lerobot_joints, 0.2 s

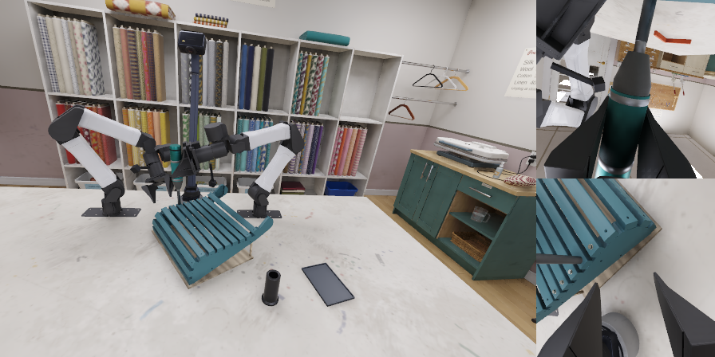R joints 115 -27 143 53 127 -66, 114 -95 101, 49 39 -78, 6 -91 -42, 62. L joints 69 -33 136 4 80 -3, 157 -34 217, 17 -94 -28, 98 18 -1, 37. Camera 990 135 556, -91 18 -37, 15 98 11
{"right_j1.pos": 114.9, "right_j2.pos": -27.2, "right_j3.pos": 143.2, "right_j4.pos": 53.2, "right_j5.pos": 127.4, "right_j6.pos": -65.5, "right_grip.pos": 82, "left_j1.pos": 69.1, "left_j2.pos": -33.3, "left_j3.pos": 136.3, "left_j4.pos": 3.8, "left_j5.pos": 79.6, "left_j6.pos": -2.6, "left_grip.pos": 50}

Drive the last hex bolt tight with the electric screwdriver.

{"right_j1.pos": 114.9, "right_j2.pos": -27.2, "right_j3.pos": 143.2, "right_j4.pos": 53.2, "right_j5.pos": 127.4, "right_j6.pos": -65.5, "right_grip.pos": 82, "left_j1.pos": 69.1, "left_j2.pos": -33.3, "left_j3.pos": 136.3, "left_j4.pos": 3.8, "left_j5.pos": 79.6, "left_j6.pos": -2.6, "left_grip.pos": 36}
